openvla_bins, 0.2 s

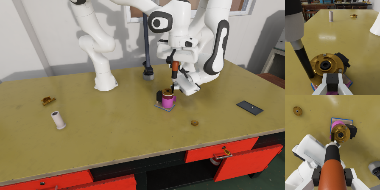R 170 -149 717, 5 81 58, -87 -25 43, 34. L 184 -46 834, -94 34 -5, -24 -53 81, 0. Camera 563, -4 -83 -56

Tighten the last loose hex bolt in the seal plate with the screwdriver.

128 128 128 128 128 128 89 128 128 128 128 128 128 7
